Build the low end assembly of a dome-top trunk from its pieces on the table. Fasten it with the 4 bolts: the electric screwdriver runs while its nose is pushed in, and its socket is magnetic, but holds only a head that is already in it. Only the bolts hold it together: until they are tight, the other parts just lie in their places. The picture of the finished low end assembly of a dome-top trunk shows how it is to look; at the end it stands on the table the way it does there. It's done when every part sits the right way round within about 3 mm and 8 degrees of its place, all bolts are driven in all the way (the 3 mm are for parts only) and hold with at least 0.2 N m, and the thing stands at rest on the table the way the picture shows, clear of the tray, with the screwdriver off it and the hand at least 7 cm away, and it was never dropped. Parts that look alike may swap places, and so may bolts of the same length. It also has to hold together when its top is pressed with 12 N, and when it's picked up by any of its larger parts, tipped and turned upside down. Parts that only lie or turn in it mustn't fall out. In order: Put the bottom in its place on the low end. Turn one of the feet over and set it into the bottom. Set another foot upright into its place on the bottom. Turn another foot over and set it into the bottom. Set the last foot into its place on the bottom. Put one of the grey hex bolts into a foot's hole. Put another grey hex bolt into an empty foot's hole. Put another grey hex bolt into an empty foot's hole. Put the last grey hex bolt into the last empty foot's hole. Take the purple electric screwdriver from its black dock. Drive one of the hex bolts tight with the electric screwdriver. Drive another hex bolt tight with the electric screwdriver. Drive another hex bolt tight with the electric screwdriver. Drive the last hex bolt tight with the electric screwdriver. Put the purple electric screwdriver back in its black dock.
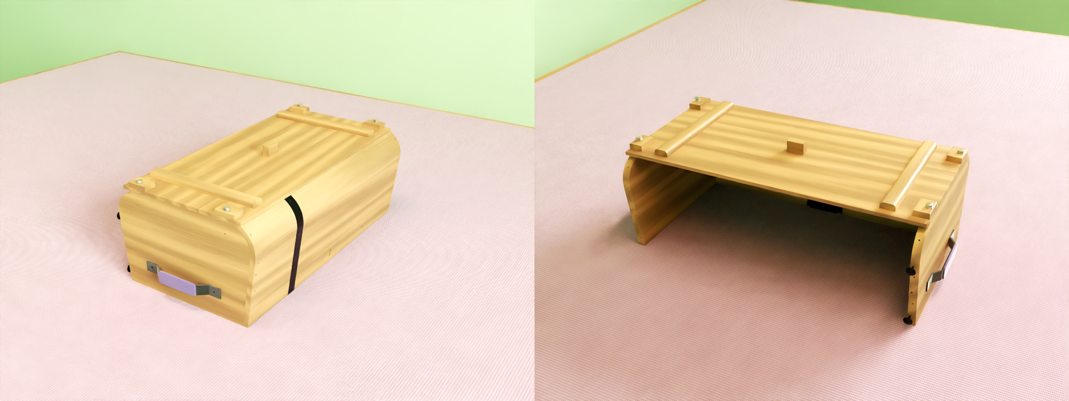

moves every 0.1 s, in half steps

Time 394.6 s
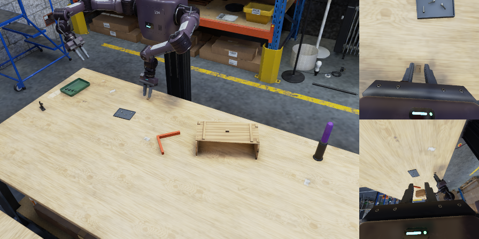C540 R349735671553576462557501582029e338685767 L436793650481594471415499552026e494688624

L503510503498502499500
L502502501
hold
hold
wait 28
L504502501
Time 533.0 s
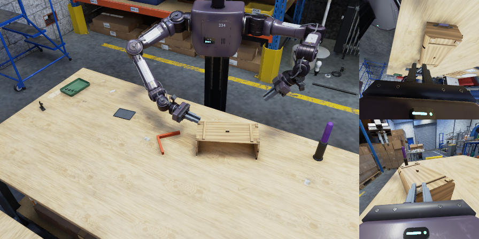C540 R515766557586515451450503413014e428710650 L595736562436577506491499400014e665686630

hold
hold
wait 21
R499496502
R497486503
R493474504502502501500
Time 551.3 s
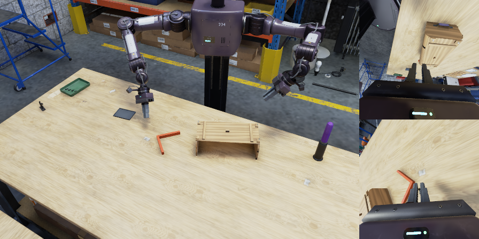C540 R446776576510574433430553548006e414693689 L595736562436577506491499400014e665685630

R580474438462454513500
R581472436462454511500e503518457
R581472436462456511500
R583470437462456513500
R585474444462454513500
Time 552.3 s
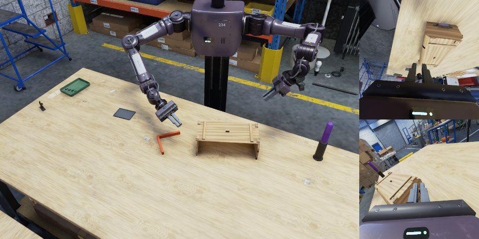C540 R490762544562529427422532446006e422706659 L595736562436577506491499400014e665686630

R586478448464456511500
R581484451463456513500
R568492460468462510500
R553496470475470508500
R531508485484482506500
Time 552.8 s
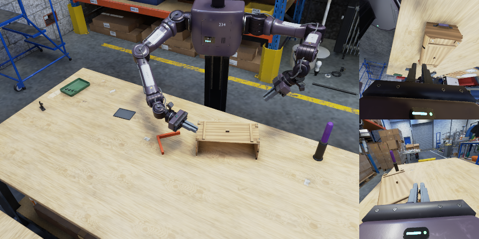C540 R512759531585516450449501414006e438710638 L595736562436577506491499400014e665685630

R511516497493494502500
R501512504498498499500
hold
R498498501
hold
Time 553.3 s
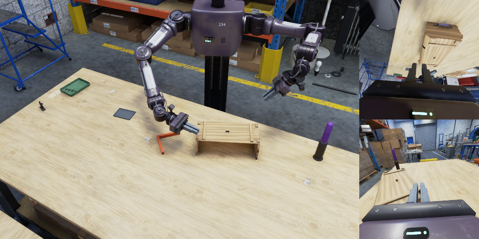C540 R512761530586516451450500413006e441712636 L595736562436577506491499400014e665685630

hold
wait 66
R498500501
R496504501
R495506503
R497504503
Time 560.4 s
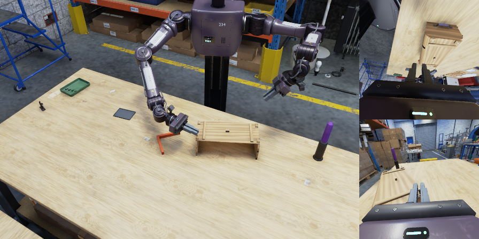C540 R512762530586516451450500413006e442713636 L595736562436577506491499400014e665685630

R497502503
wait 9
R499498502
hold
hold
hold
hold
hold
hold
hold
R499500504
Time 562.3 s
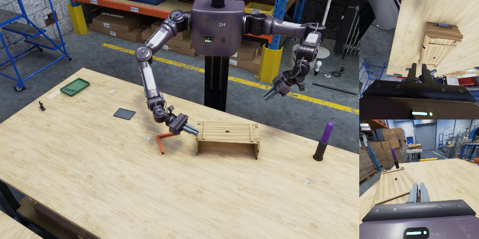C540 R512763530586516451450500413006e442713636 L595736562436577506491499400014e665685630

R497502503
R498504501
R498506501
R499506504
R499506504
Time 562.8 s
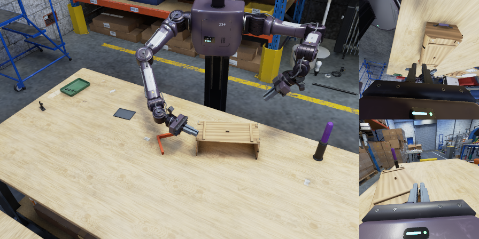C540 R511764530586515451450499413006e443714636 L595736562436577506491499400014e665685630

R501510504
R499498502500500500500
hold
hold
R499498504
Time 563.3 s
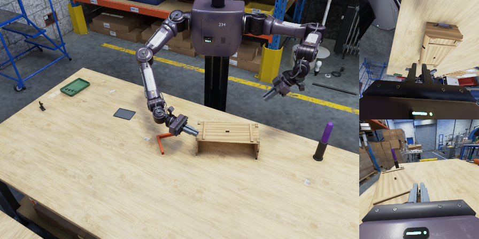C540 R511764530586515451450499413006e443714636 L595736562436577506491499400014e665685630

hold
hold
hold
hold
hold
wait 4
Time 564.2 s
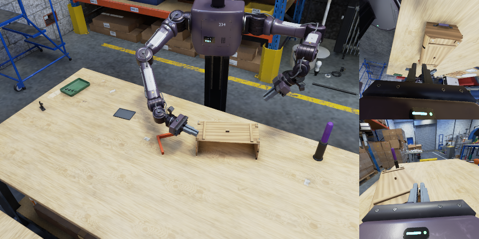C540 R511764530586515451450499413006e443714636 L595736562436577506491499400014e665685630

hold
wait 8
R499500504499500502500
hold
R497500505
hold
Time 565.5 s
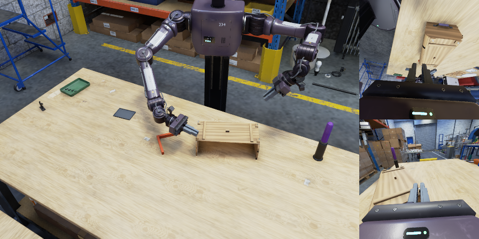C540 R511764530586516451450499413006e442714636 L595736562436577506491499400014e665685630

hold
R499498502
hold
R499498504
hold
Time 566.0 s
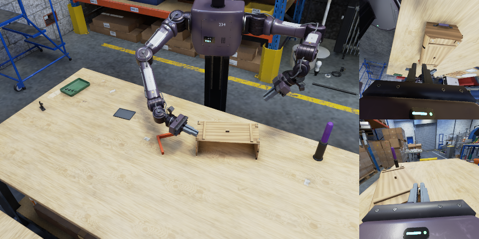C540 R511764530586516451450499413006e442714636 L595736562436577506491499400014e665685630

R497498503
hold
hold
R499502504
R497504503
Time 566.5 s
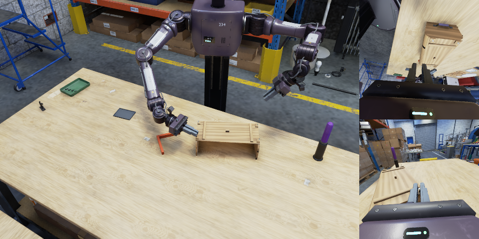C540 R511765531586516451450499413006e442714636 L595736562436577506491499400014e665685630

R497506503
R497508503
hold
hold
hold
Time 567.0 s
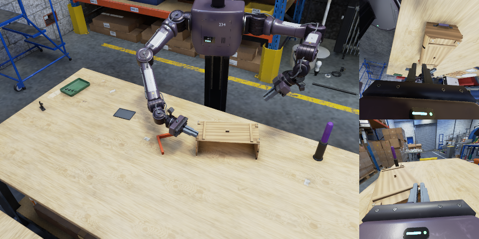C540 R511766531586516451450499413006e443715636 L595736562436577506491499400014e665685630

hold
hold
hold
hold
hold
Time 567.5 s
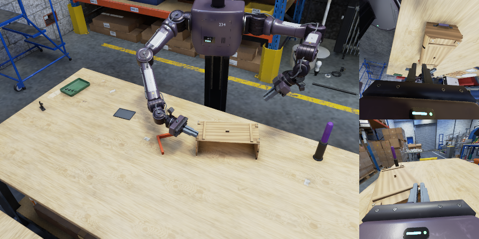C540 R511766531586516451450499413006e443715636 L595736562436577506491499400014e665685630

hold
hold
hold
hold
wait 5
R495500505500500500514
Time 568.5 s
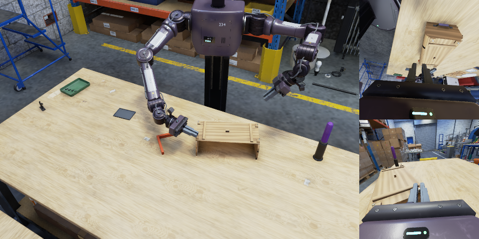C540 R511766531586516451450499413006e443715636 L595736562436577506491499400014e665685630

R495500505500500500508
hold
hold
hold
hold
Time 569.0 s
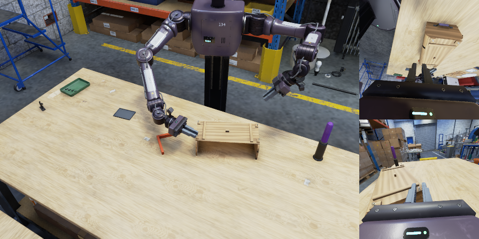C540 R510767531586516451450499413014e443715636 L595736562436577506491499400014e665685630

hold
hold
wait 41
L499498502500500500506
R499488504 L509500498501492498500
R499474504 L523500492503480497519
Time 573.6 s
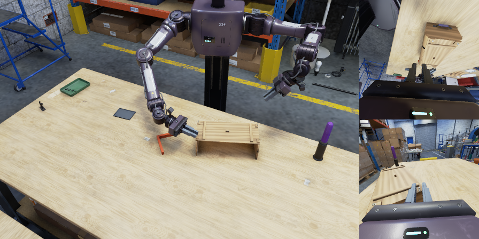C540 R511766531586516451450499413014e442715636 L595736562436577505491500400014e665685630

R495464505509506496500 L541500484505466495500
R491460510521512491500 L558500476508454494532
R482462520533520486500 L568500470508448494500
R472466530542526482500 L571500467508444492523
R462470536549528480500 L571500465508444492500
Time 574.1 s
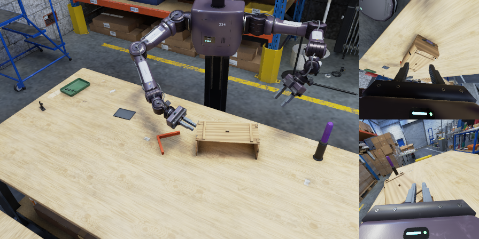C540 R508757534581519444441520422014e432708644 L610737554442580486531506405053e669686639

R457474538551530480500 L571500465508444492500
R455478538551530480500 L573504465509444490500
R455482538549530478500 L575506468509444490500
R457484538549530478500 L573508467508444492500
R456484540551530480500 L573508467508442492500
